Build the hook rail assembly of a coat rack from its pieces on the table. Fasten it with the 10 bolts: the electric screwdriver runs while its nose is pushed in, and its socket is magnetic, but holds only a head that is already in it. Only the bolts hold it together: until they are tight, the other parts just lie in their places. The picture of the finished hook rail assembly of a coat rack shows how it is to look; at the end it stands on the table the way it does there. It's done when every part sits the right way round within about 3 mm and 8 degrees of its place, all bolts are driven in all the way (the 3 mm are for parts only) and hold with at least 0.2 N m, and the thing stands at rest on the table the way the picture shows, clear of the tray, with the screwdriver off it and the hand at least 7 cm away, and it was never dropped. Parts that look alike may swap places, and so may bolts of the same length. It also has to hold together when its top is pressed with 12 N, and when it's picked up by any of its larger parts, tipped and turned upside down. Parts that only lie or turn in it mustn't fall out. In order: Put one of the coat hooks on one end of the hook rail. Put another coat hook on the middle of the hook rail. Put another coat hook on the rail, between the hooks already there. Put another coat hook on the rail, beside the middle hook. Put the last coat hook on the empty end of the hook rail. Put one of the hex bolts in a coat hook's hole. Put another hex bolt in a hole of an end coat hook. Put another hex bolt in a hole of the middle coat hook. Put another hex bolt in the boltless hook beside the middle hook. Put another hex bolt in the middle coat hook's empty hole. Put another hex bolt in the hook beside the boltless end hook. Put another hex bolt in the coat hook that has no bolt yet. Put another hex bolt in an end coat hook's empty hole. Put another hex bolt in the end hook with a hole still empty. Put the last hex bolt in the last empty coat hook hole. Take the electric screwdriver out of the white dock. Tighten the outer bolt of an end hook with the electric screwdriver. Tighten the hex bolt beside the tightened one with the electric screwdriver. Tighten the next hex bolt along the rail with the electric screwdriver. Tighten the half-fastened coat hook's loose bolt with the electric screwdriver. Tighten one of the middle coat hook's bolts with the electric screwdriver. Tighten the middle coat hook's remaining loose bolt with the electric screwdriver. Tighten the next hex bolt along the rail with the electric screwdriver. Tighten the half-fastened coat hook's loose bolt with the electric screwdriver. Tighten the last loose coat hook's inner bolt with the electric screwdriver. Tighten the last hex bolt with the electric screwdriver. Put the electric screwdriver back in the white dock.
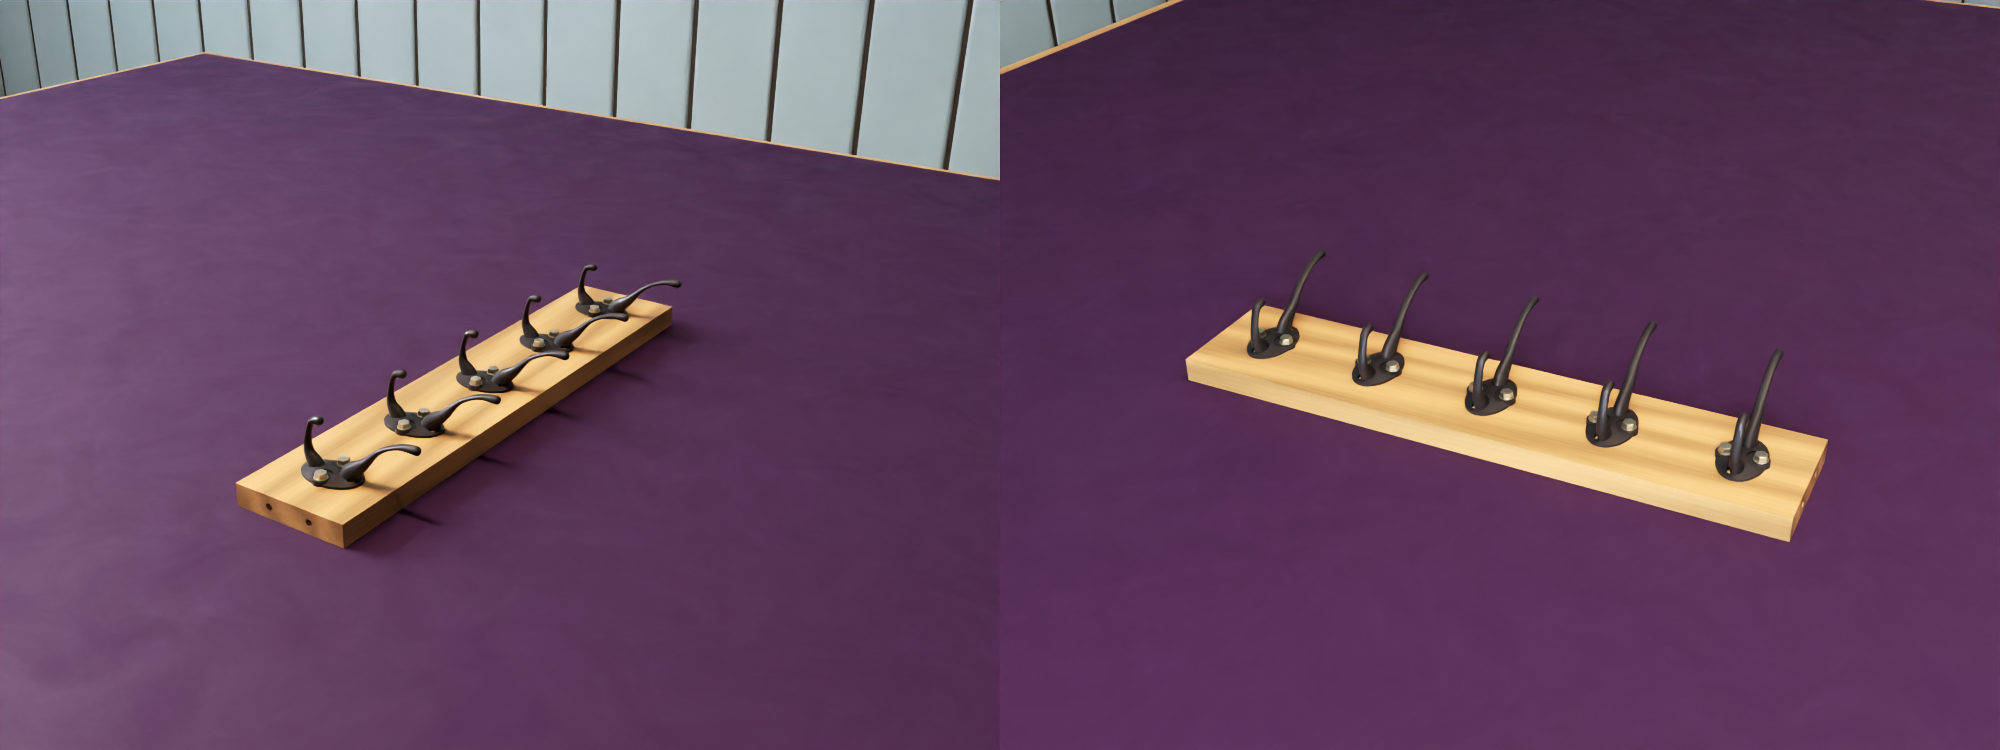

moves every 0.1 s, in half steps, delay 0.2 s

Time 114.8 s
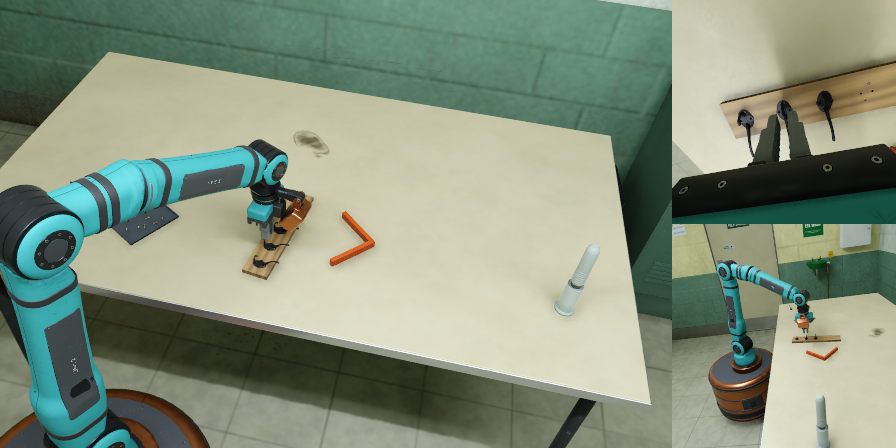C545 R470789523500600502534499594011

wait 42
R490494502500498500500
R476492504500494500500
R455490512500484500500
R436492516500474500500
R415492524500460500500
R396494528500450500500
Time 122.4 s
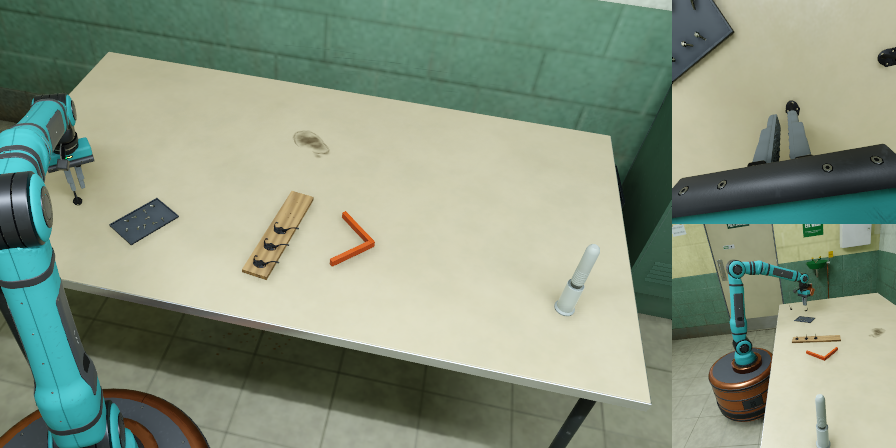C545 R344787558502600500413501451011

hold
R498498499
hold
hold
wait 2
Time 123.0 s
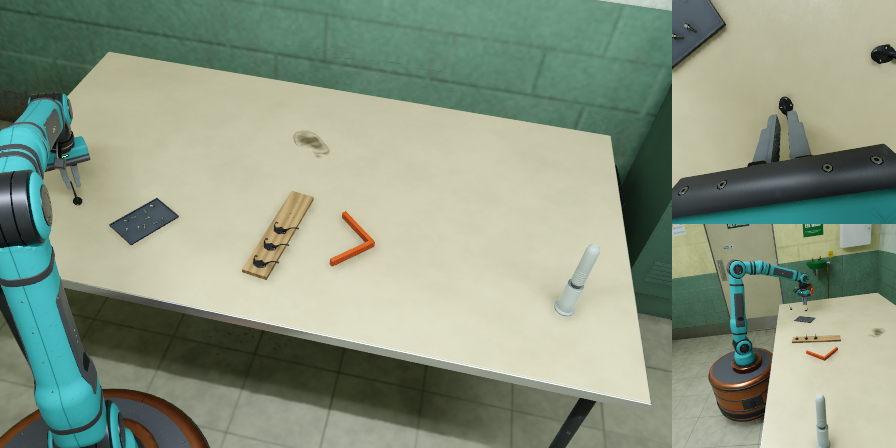C545 R342787559500600500413500451011

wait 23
R499498497
R499502497
R497508496
R497516496
R498522495
R498528495498500499500
R500530496
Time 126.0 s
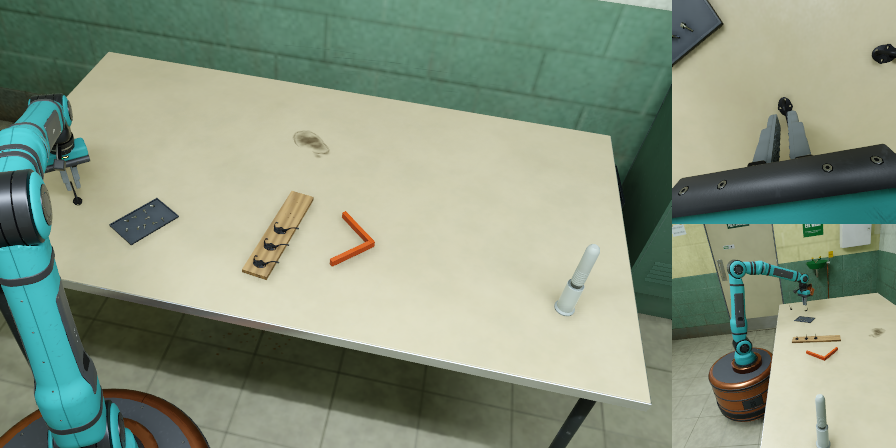C545 R342789559500600500413500451011

R499530497
R499528497
R499522497
R501518498
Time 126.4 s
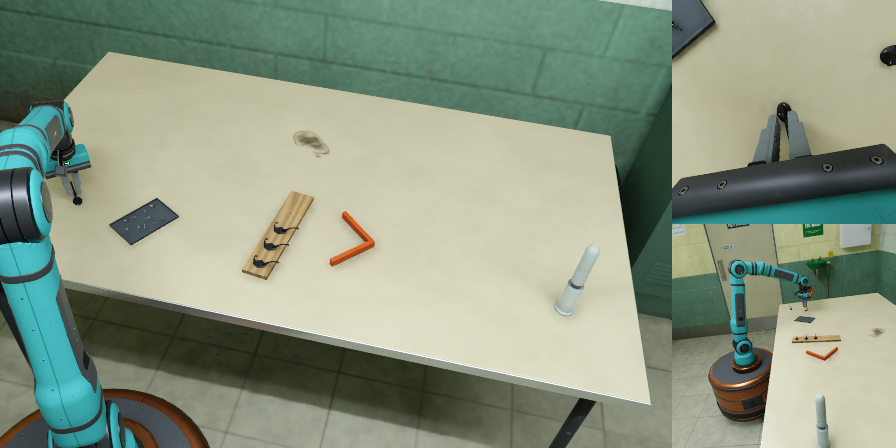C545 R342794559501600499413500451011

R501512498
hold
hold
hold
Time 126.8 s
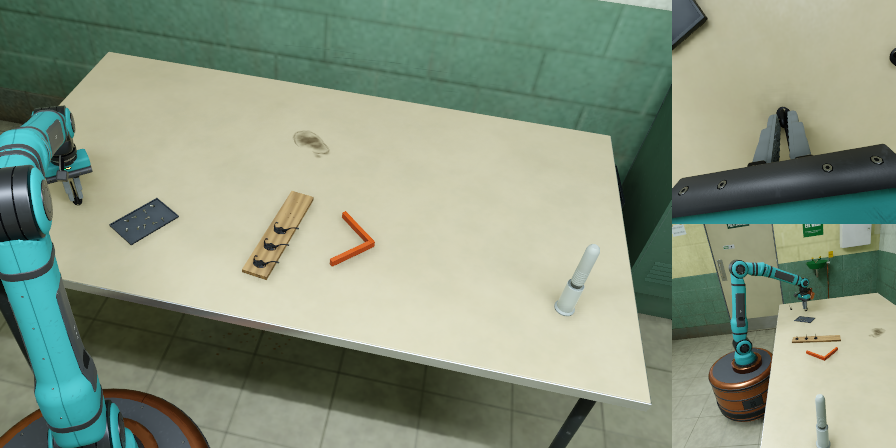C545 R341797558501600499413500451011

R499498497500500500497
hold
R499498497500500500497
hold
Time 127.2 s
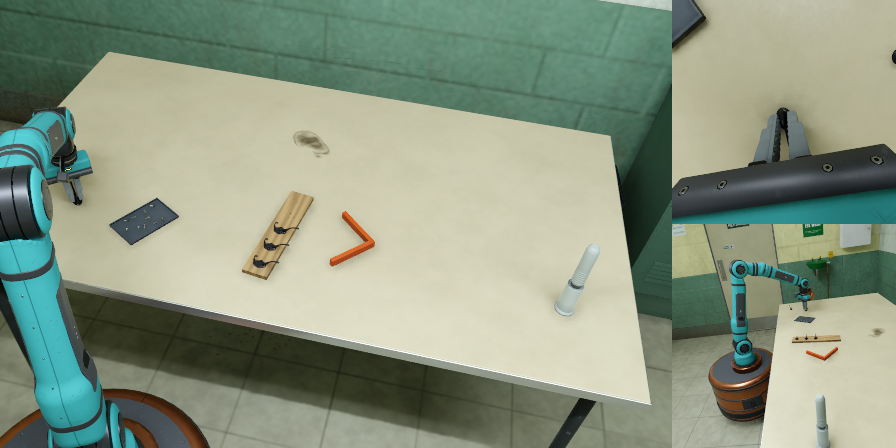C545 R341798558501600499413500451007

hold
hold
hold
R501498498500500500507
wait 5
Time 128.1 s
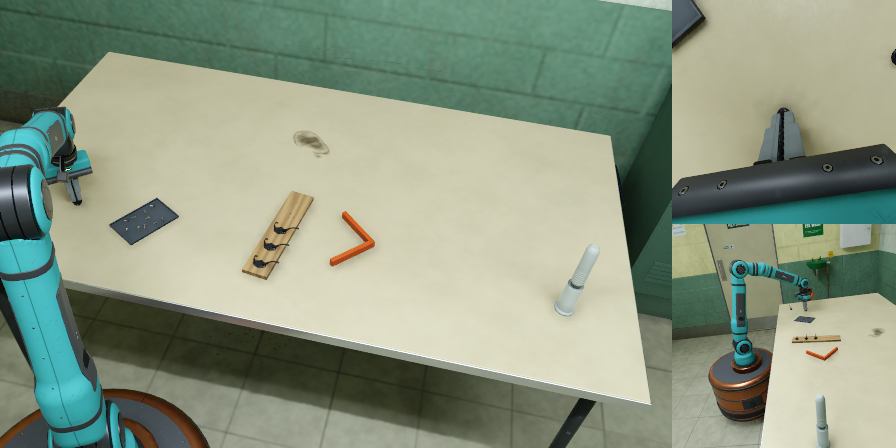C545 R341798558501600499413500451004

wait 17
R501496498
R499484497
R501470498
R515458497502508501500
R539454496502518501500
R571462496500534500500
R599474495500546500500
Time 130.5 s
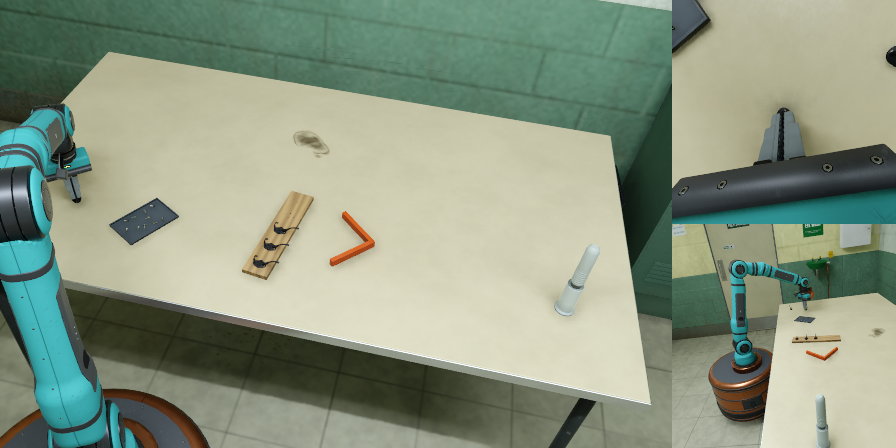C545 R342795559501600499413500451004

R617484494501554498500
R624490494501558498500
R628492492501562498500
R627494490500564498500
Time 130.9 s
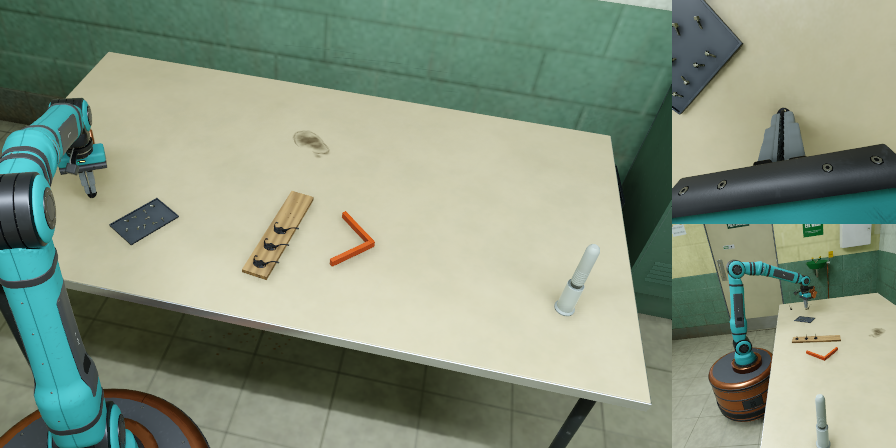C545 R355790558500600499404500471004

R626496492500566498500
R624498492500566498500
R624498493500568498500
R622498494500568498500
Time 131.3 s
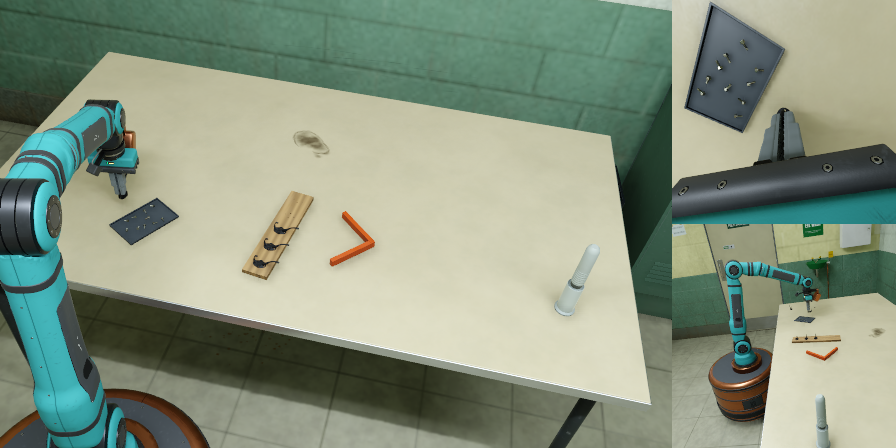C545 R375790557500600499400500505004

R622498493500570498500
R621498494501570497500
R620498493501570497500
R622496494501570497500
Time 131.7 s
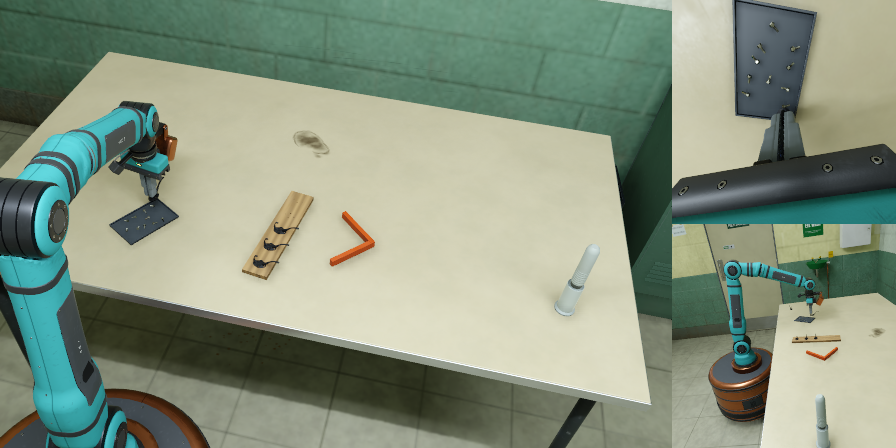C545 R394790557499600499409500541004

R621496494499570498500
R622496491499570498500
R623496492499570499500
R624496490500570497500
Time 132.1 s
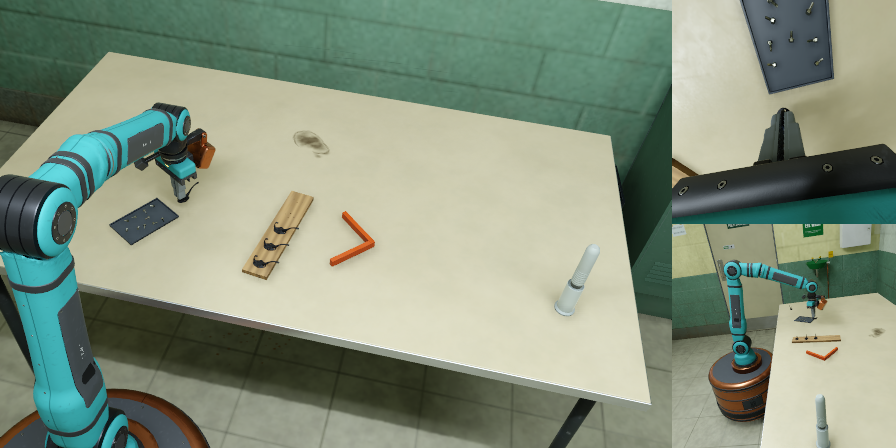C545 R413790556499600500431500572004

R626498492501568498500
R627500493501566498500
R628500492501564498500
R629498492499564498500
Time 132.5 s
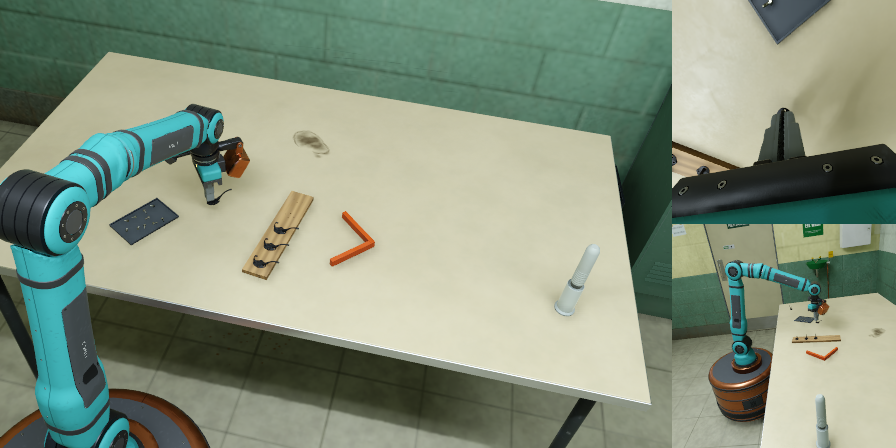C545 R432789555499600500463500593004

R630498491498562498500
R630498492500560498500
R624498491500554498500
R616498491500548498500
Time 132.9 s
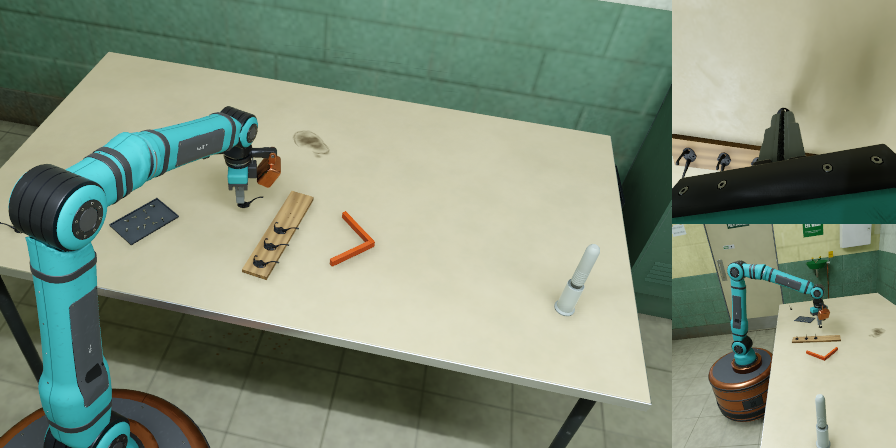C545 R452789554499600500497500600004

R600498493500540498500
R584498493500530500500
R561498495500520500500
R541498496
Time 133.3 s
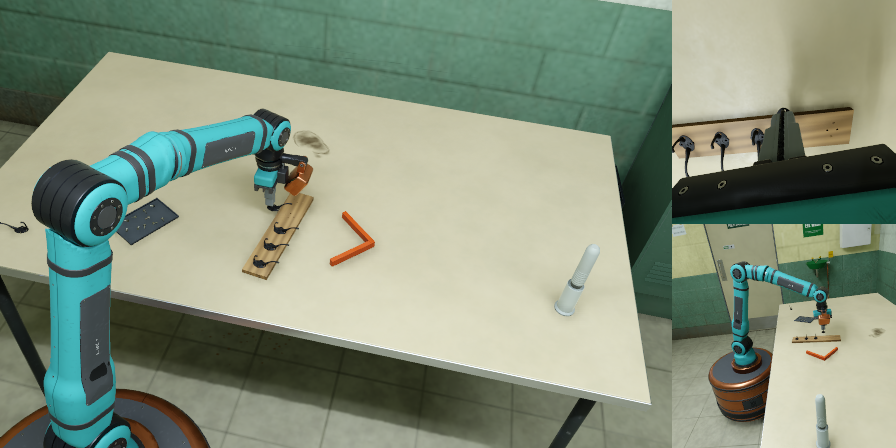C545 R471790553499600500525500597004

R522498497
hold
hold
hold
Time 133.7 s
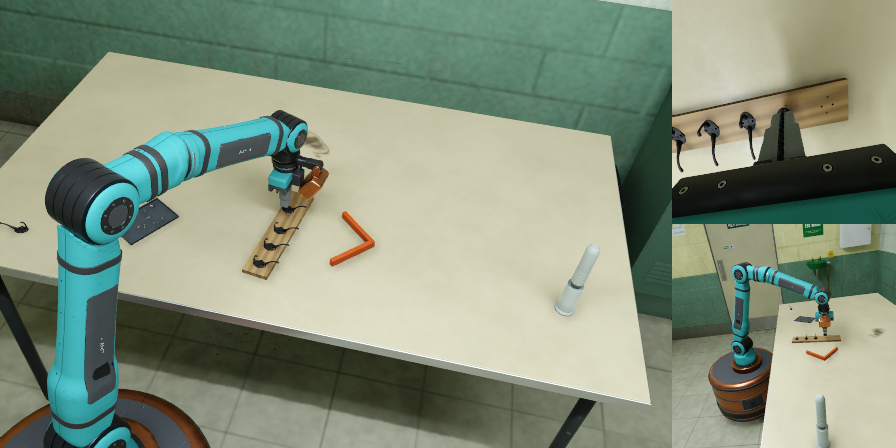C545 R479790552499600500533500594004

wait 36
R499500498
R499502498
R499506498501498502500
R499510498
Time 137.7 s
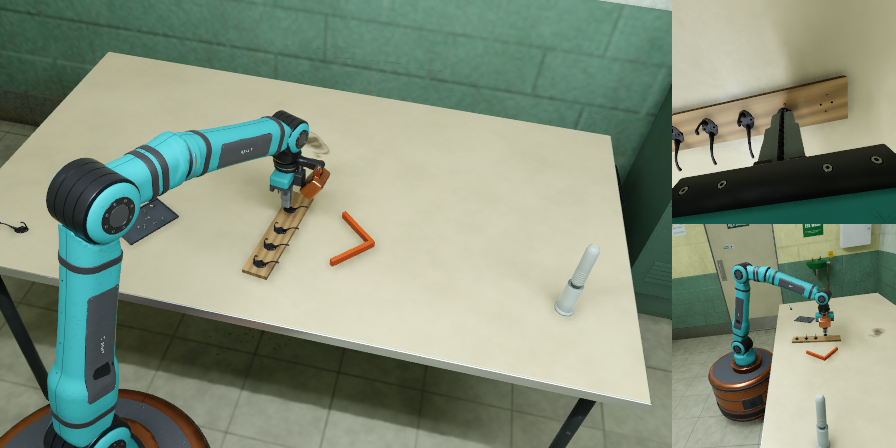C545 R480790552499600500533500594004

R499514498501496504500
R498516501
R498514501
R498512501501498502500
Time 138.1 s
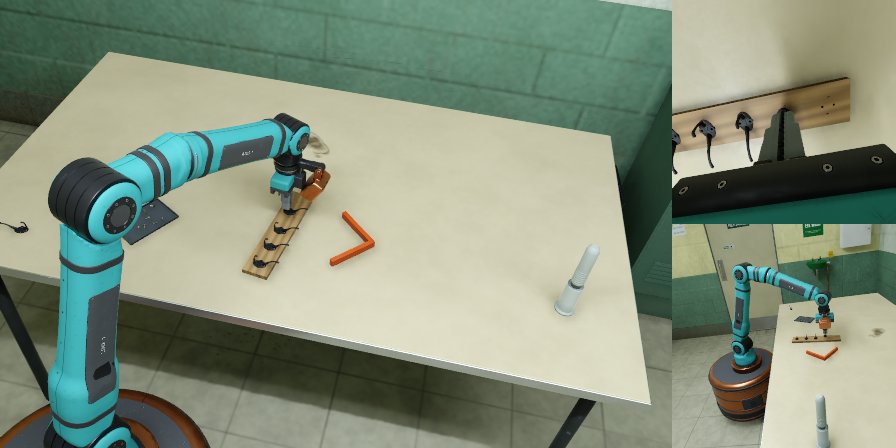C545 R480792552498600500532500595004

R499510498
R499508498
hold
R497502499
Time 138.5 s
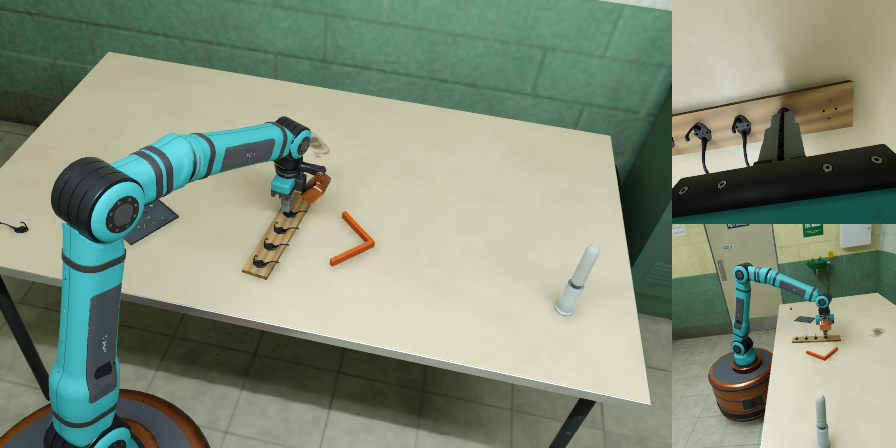C545 R480794553497600501531500595004

hold
hold
hold
hold
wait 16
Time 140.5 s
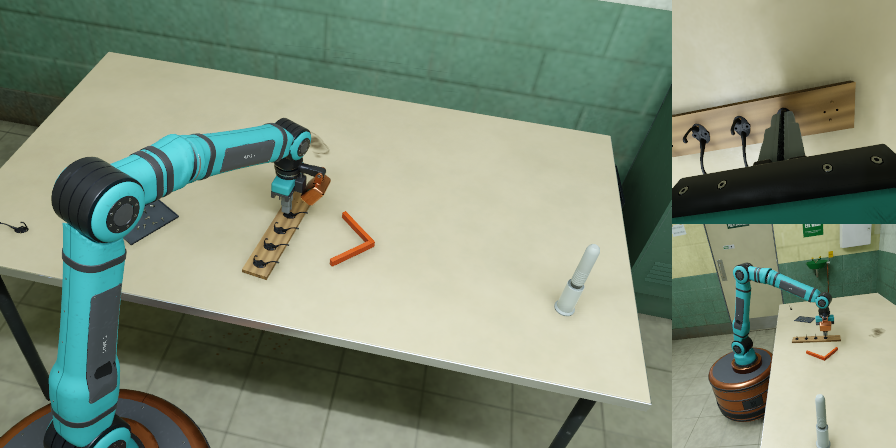C545 R480795552497600501531500595004

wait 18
R499498498500500500515
R499498498500500500508
hold
hold
hold
R500492500
R498486501
R498478501
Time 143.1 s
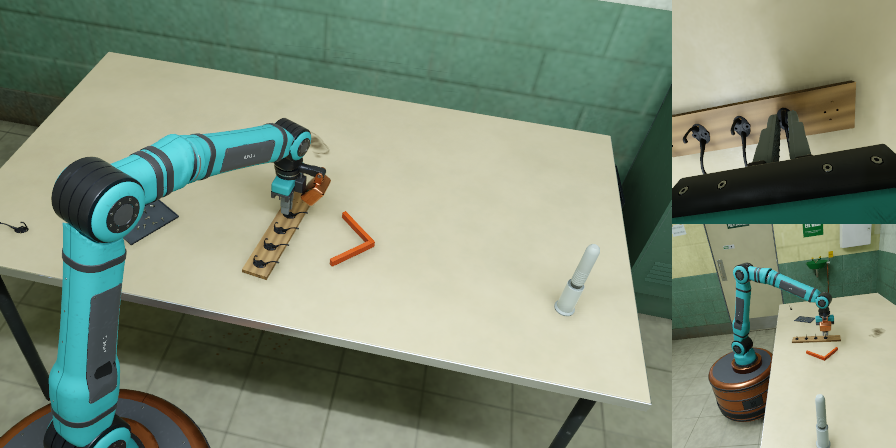C545 R480795552497600501530500595012

R497472499
R499470498
R499470498
R499476498
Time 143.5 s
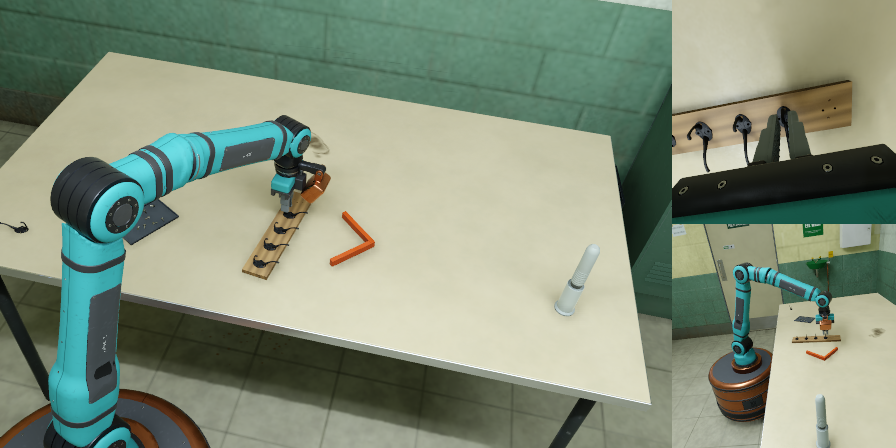C545 R480793553497600501531500595012

R499484498
hold
hold
hold
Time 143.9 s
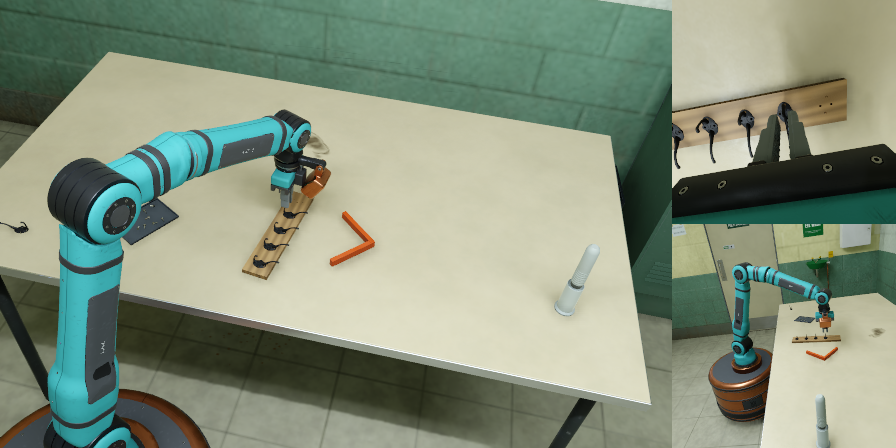C545 R480789552497600501531500595012

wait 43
R497496499
R487494498
R472492497
R447494492500498500500
R423496490500496500500
R396496485500494500500
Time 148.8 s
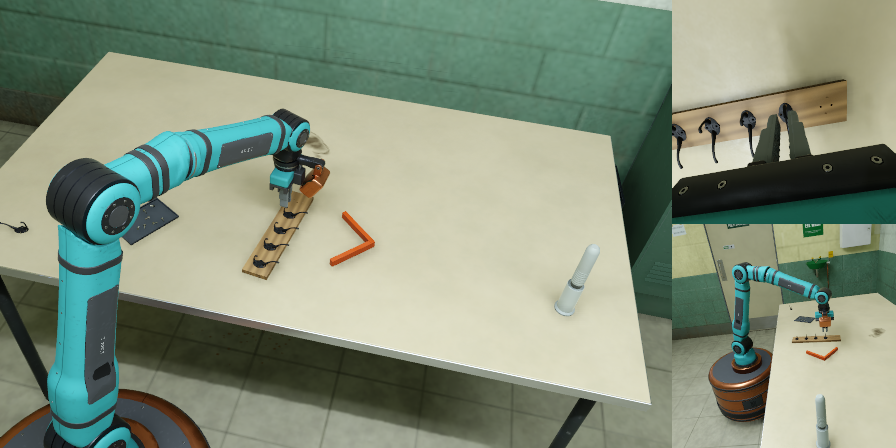C545 R478788552497600501530500595012

R376496481500494500500
R361496478500494500500
R355496477500494500500
R352496479500494500500
